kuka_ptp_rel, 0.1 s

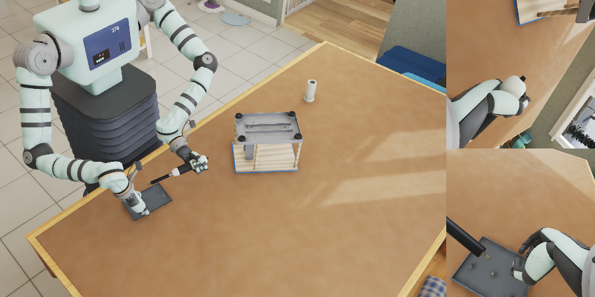R joints 21 32 -13 95 73 -101 82, 463 -235 807, -31 49 -82, 83 -28 -48, 4, tips 15 27 90, 15 51 92, 5 37 61. L joints 67 16 -90 81 145 79 73, 569 -59 906, 91 -31 28, -32 -6 95, 0, tips 31 -54 86, 16 -29 63, 5 -27 61. Torso joints 280. Base. Camera 1162 -674 1892, -44 54 -72, 77 64 1

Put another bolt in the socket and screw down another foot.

R: PTP_REL {A1 0.08, A2 0.01, A3 0.00, A4 -0.10, A5 0.02, A6 0.00, A7 -0.03}
R: GRIP(3.0)
L: PTP_REL {A1 0.03, A2 0.04, A3 0.06, A4 0.10, A5 0.04, A6 0.05, A7 -0.09}
